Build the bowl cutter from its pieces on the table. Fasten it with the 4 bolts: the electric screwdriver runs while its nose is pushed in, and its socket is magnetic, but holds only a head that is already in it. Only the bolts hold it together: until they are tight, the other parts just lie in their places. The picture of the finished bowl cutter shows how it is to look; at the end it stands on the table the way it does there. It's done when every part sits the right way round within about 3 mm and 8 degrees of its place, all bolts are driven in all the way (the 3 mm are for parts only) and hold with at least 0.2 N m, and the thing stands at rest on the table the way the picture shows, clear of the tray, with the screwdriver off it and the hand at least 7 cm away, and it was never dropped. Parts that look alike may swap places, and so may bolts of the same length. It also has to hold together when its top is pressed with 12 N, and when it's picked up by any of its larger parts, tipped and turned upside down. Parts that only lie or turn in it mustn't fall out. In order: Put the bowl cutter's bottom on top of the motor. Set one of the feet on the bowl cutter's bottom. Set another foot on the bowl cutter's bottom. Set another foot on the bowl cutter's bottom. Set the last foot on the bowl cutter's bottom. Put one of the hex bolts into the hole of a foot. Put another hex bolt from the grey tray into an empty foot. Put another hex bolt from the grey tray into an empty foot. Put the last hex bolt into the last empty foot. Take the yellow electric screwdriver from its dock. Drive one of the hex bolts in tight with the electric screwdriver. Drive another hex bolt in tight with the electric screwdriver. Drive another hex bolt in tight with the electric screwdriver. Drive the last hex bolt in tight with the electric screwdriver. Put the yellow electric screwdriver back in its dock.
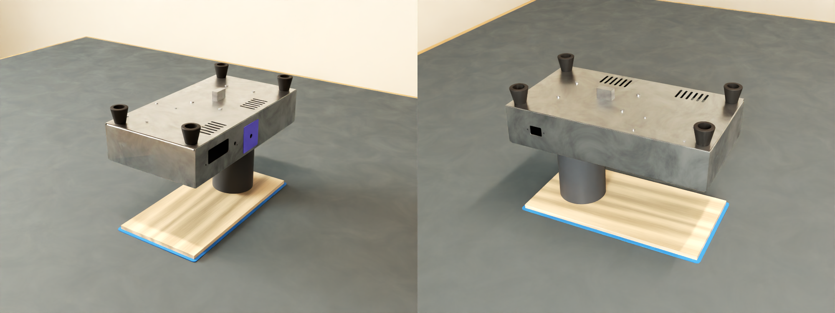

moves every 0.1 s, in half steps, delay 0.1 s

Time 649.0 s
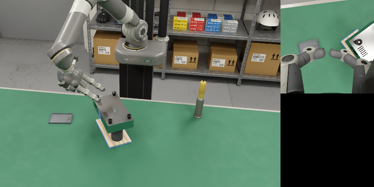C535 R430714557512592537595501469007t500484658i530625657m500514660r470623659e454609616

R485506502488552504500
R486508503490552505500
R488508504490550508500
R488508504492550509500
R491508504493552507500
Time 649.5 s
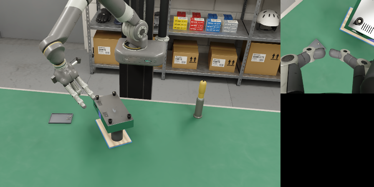C535 R426717558520596520568500427007t500484658i530625657m500514660r470623659e452605623

R489510502495550508500
R491510504495550511500
R492510502495552511500
R493512500496552510500
R492512502496550510500
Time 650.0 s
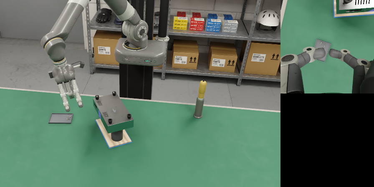C535 R424719559518598505524501403007t500484658i530625657m500514660r470623659e456601627

R492512502499550509500
R494510501501552510500
R496512500501552510500
R494512501502550508500
R493512503502550508500
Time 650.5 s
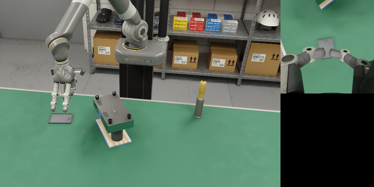C535 R422723559509600498474500403007t500484658i530625657m500514660r470623659e461598627

R494512498504552509500
R496514500505552508500
R496514500506552506500
R496514500506552506500
R496514500506550506500
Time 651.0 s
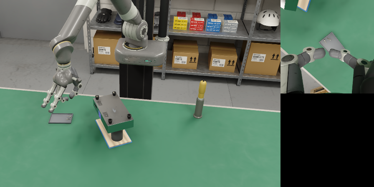C535 R421726559501600499431500428007t500484658i530625657m500514660r470623659e466598623

R497514501504550505500
R496514500505552503500e506510480
R496514500506552502500
R496514500506552502500
R496514500506552502500
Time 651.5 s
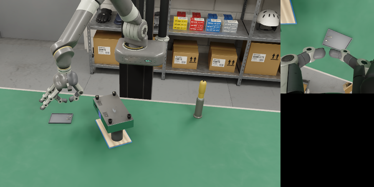C535 R420730559499600504405500470007t500484658i530625657m500514660r470623659e468601616

R497514498506552502500
R495516497506550502500
R494514498504550500500
R494514501506552499500
R494514501506552499500
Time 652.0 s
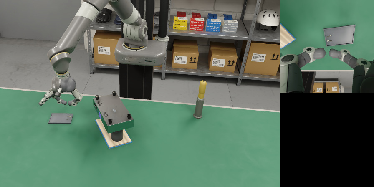C535 R419734558502600510402500520007t500484658i530625657m500514660r470623659e470606609

R494514498504552498500
R496514500504552498500
R494514501504552498500
R494514498501550498500
R496516500501550498500
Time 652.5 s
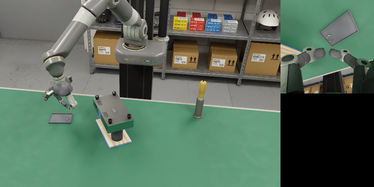C535 R418738558509599511425499566007t500484658i530625657m500514660r470623659e469611604

R496514502503552499500
R494520501503546499500
R492528502503536499500e485518490
R492538502501520498500
R493544500
